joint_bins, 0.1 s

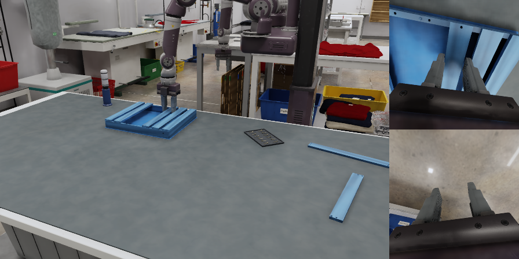R joints 24 50 25 99 2 6 34, 381 -330 100, 0 0 -100, 87 50 0, 50. L joints 29 60 28 82 2 10 60, 393 369 46, 0 0 -100, -100 0 0, 36. Torso joints 816. Base. Camera -286 1623 532, 37 -85 -38, -92 -40 0

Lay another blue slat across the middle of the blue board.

128 128 128 128 128 128 128 135 128 125 128 130 128 128 128 97 128 128 128 128
